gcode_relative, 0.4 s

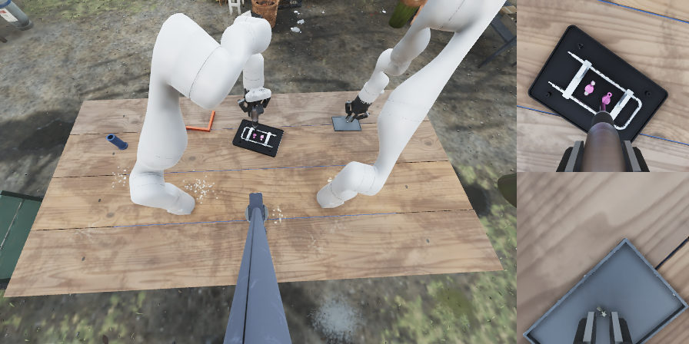R 479 -526 45, 0 0 -100, -71 -70 0, 12. L 422 -11 187, 0 0 -100, -23 97 0, 34. Camera -104 -3 800, 36 -2 -93, -5 -100 0

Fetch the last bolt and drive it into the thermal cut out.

T1 G91 G1 X1.0 Y-0.2 Z1.4 A0.1 B0.0 C-21.6 S12.2
T2 G91 G1 X0.0 Y0.0 Z0.0 A0.0 B0.0 C0.0 S0.3
